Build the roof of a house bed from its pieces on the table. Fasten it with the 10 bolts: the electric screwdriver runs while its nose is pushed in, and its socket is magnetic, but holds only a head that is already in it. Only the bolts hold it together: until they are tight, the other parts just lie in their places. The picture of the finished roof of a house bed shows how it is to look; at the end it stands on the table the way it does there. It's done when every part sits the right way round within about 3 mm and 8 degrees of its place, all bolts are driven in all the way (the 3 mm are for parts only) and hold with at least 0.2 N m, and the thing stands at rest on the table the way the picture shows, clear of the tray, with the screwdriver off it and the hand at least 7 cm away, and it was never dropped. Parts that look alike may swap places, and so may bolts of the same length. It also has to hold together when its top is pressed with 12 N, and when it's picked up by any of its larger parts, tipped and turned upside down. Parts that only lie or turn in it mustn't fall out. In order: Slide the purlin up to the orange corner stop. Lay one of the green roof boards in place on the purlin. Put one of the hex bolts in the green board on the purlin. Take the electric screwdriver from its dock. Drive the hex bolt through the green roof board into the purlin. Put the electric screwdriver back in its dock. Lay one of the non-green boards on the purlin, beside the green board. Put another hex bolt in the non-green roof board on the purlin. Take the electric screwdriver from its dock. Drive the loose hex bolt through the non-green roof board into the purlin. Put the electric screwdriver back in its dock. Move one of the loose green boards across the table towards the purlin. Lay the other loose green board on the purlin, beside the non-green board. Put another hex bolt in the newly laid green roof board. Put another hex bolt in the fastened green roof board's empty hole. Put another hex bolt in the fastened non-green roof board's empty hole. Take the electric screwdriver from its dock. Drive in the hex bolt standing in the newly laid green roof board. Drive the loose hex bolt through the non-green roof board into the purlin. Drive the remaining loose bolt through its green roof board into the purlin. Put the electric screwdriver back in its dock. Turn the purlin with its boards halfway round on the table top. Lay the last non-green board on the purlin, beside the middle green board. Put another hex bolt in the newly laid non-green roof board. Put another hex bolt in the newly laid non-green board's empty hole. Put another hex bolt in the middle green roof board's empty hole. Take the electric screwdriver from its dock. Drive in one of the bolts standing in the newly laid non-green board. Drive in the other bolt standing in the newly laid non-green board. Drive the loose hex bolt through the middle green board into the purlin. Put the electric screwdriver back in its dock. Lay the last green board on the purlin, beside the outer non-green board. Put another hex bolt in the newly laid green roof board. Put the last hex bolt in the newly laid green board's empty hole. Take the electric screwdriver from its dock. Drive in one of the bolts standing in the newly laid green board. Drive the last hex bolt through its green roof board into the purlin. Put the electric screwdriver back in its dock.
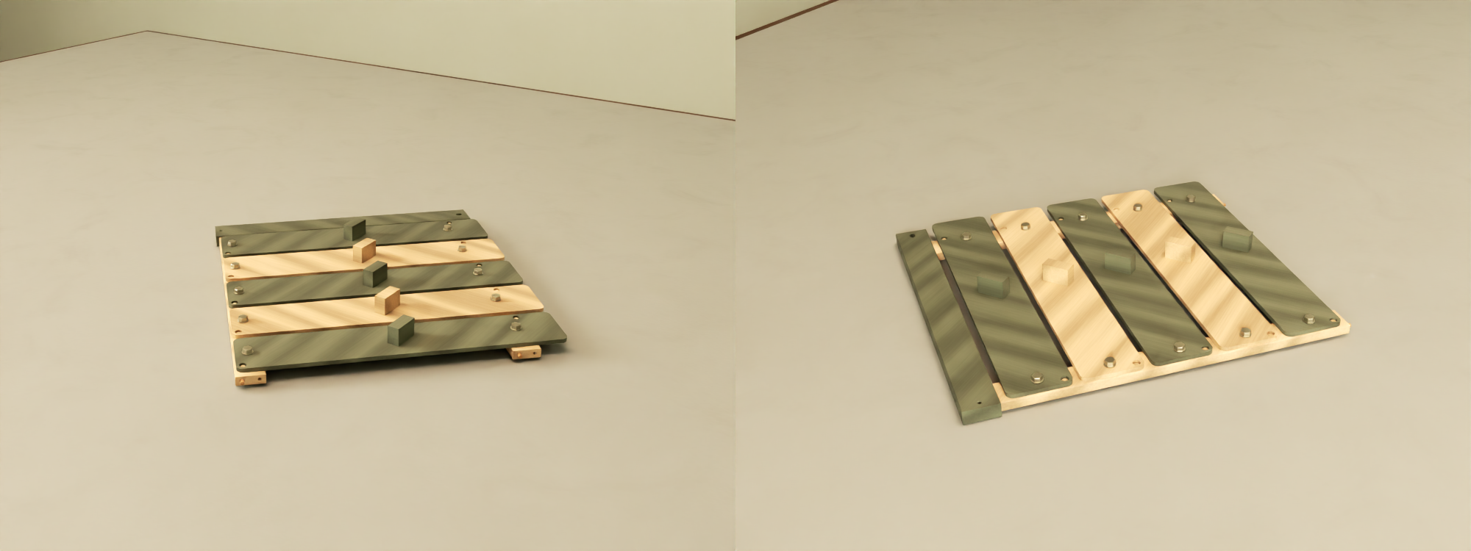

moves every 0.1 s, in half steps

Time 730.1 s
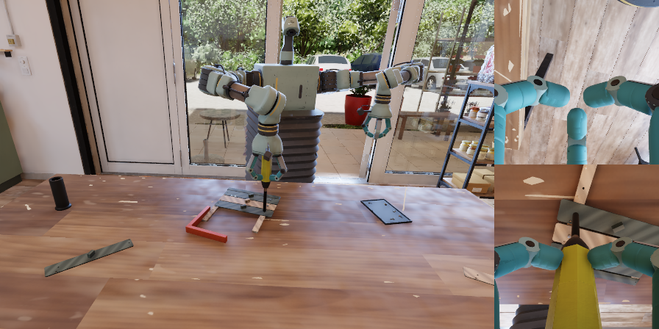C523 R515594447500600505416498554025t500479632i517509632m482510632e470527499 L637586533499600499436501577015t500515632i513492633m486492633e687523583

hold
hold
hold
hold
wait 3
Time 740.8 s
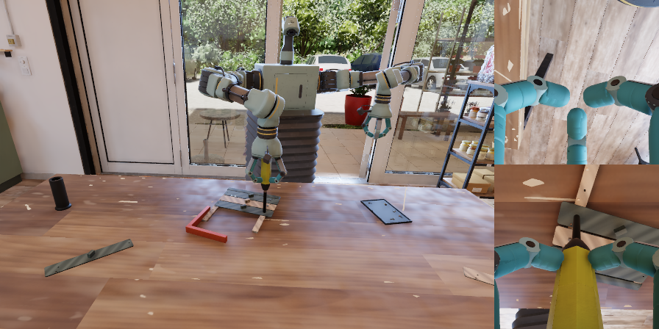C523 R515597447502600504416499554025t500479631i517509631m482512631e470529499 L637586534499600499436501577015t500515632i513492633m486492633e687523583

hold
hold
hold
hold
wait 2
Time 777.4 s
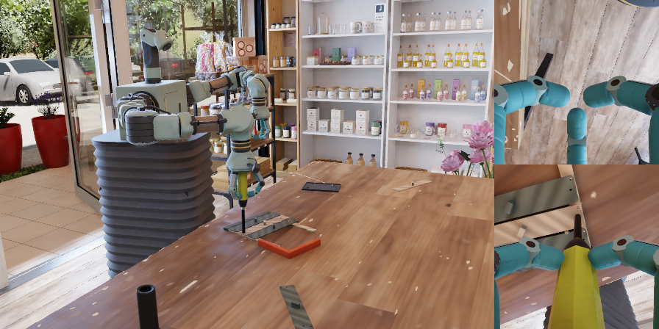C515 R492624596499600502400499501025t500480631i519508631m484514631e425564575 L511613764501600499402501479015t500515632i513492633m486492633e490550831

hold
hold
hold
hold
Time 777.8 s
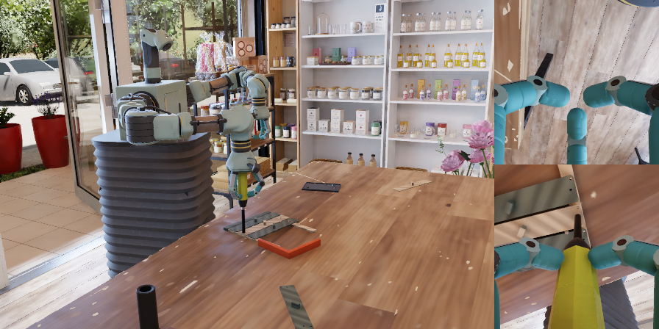C515 R492624596499600502400499501025t500480631i519508631m484514631e425564575 L511613764501600499402501479015t500515632i513492633m486492633e490550831

hold
hold
hold
hold
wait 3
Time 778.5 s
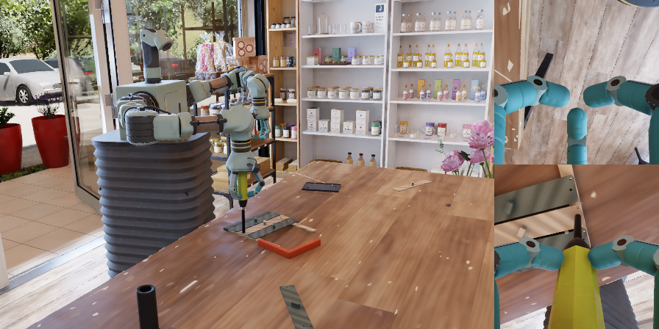C515 R492624596499600502400499501025t500480631i519508631m484514631e425564575 L511613764501600499402501479015t500515632i513492633m486492633e490550831

hold
hold
hold
hold
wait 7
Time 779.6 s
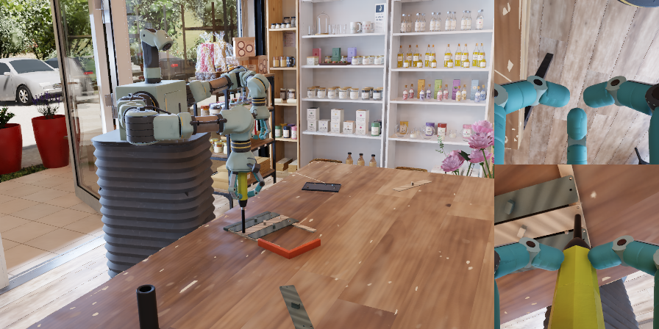C515 R492624596499600502400499501025t500480631i519508631m484514631e425564575 L511613764501600499402501479015t500515632i513492633m486492633e490550831

hold
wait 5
R492528498t500513492i481492488m516487488
R492518498t500512494i483492490m515487490
R492506498t500511494i484493490m514488490
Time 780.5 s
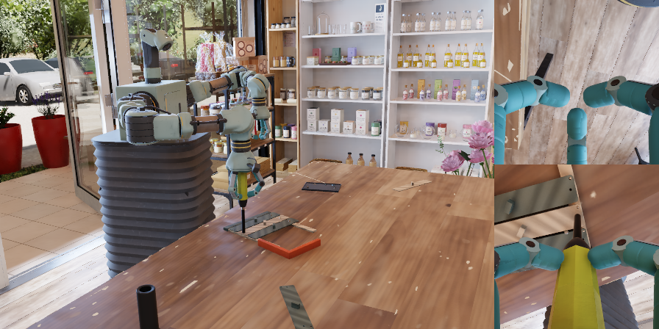C515 R492624596499600502400499501025t500479631i519508631m484514631e425564575 L511613764501600499402501479015t500515632i513492633m486492633e490550831

R494496499i484493491m513488491
R493492501t500510494i485494491m513489491
R495492502
Ri486494491m513490491
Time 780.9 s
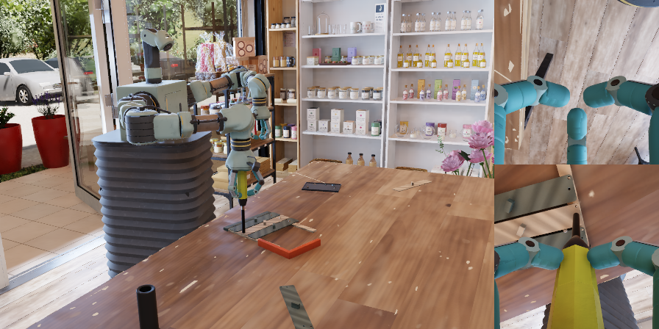C515 R492623595499600502400499501025t500479632i518508632m483512632e425563575 L511613764501600499402501479015t500515632i513492633m486492633e490550831

hold
hold
Rt500510494i487494491m513491491
hold
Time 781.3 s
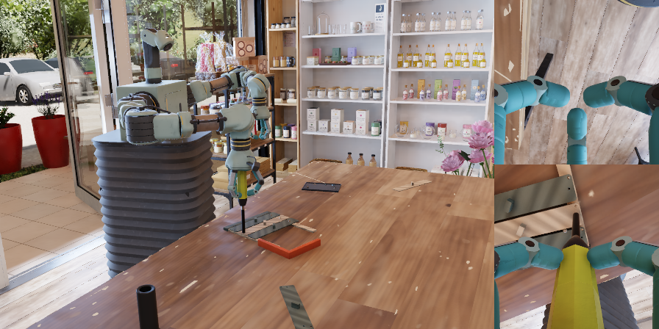C515 R492623595499600502400499501025t500479632i518508632m483512632e425563575 L511613764501600499402501479015t500515632i513492633m486492633e490550831

hold
hold
hold
hold
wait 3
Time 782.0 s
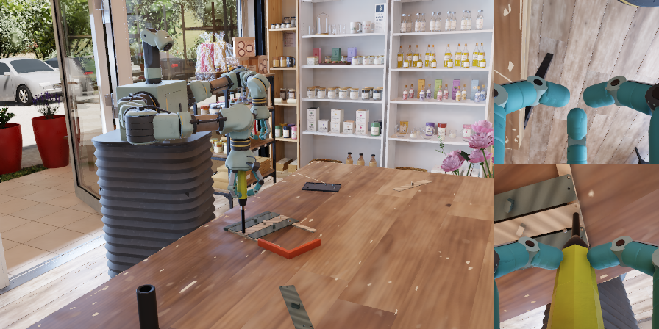C515 R492623595499600502400499501025t500479632i518508632m483512632e425563575 L511613764501600499402501479015t500515632i513492633m486492633e490550831

hold
hold
hold
hold
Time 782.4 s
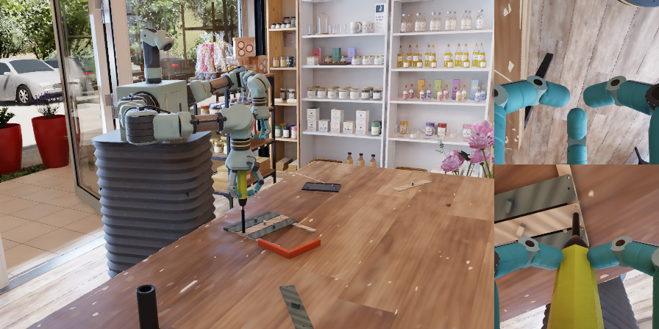C515 R492623595499600502400499501025t500479632i518508632m483512632e425563575 L511613764501600499402501479015t500515632i513492633m486492633e490550831

Rm513492491
hold
hold
R497500505496500503500
R501500512491500504500
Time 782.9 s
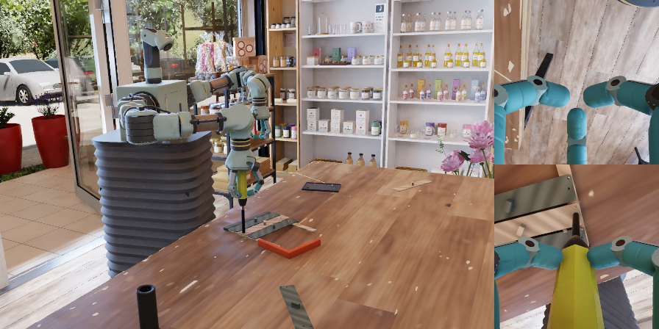C515 R492623595499600502400499501025t500479632i518508632m483512632e425563575 L511613764501600499402501479015t500515632i513492633m486492633e490550831

R506502523482500508500
R509504534472500510500
R511506542464500512500
R512508545461500513500
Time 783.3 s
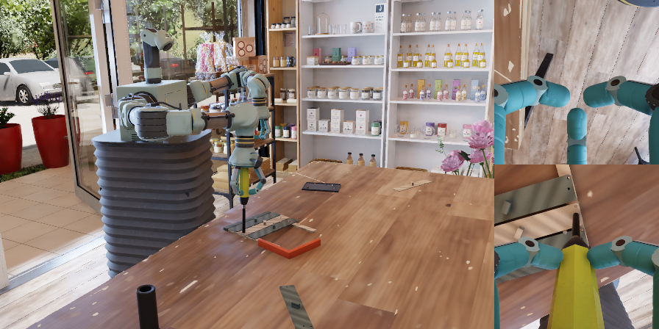C515 R493624600494599486400494502025t500479632i518508632m484512632e434561578 L511613764501600499402501479015t500515632i513492633m486492633e490550831

R512510545461500513500i487493491
R510512544464500512500
R508510536469500511500
R504504522480500508500
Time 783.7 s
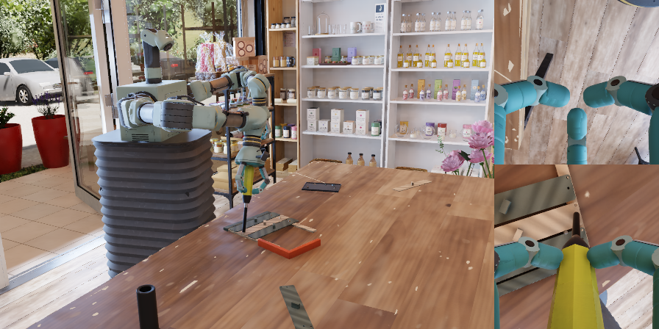C515 R496625608486592463401487504025t500479632i518508632m484513632e449558587 L511613764501600499402501479015t500515632i513492633m486492633e490550831

R502494510
R498484504497502501500
R496478498503502499500
R497478494508500498500
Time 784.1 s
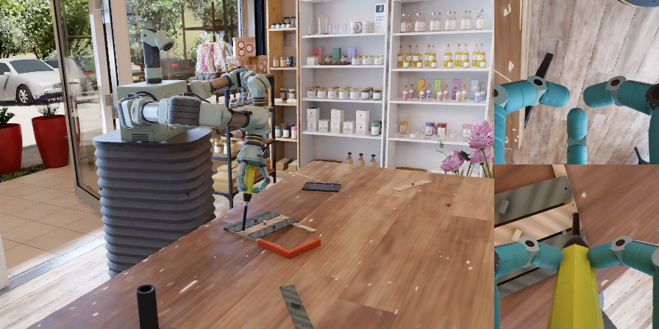C515 R496624609484590460401485505025t500479632i518508632m484512632e452556589 L511613764501600499402501479015t500515632i513492633m486492633e490550831

R494476486516498495500
R490470476524498493500
R486468475532500490500
R486472479535500489500
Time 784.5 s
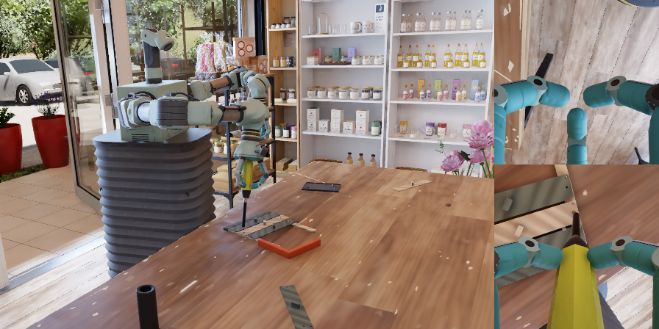C515 R495620606489596473401489503025t500479632i518508632m484512632e443556583 L511613764501600499402501479015t500515632i513492633m486492633e490550831

R487480486538500488500i488493492
R489486492536500488500
R488492496532500490500
R491496500524500493500
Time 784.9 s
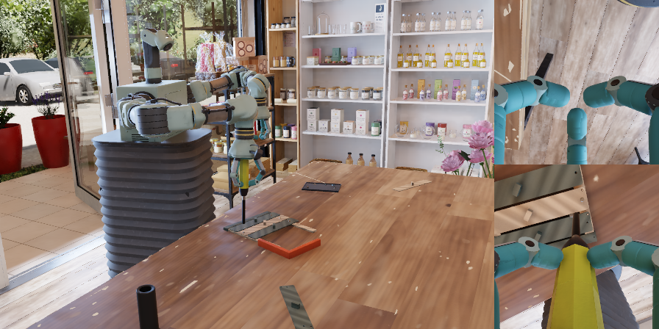C515 R493618604496600496400496501025t500479632i518508632m484512632e431560578 L511613764501600499402501479015t500515632i513492633m486492633e490550831

R494498499516502495500
hold
R497498501503500499500
hold
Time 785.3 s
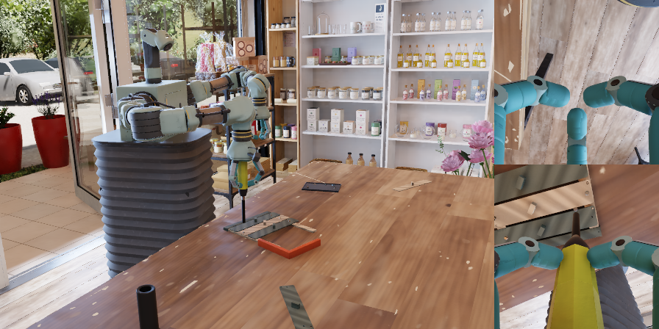C515 R492618604498600503400498502025t500479632i518508632m484512632e428561576 L511613764501600499402501479015t500515632i513492633m486492633e490550831

hold
hold
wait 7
Ri488492491
hold
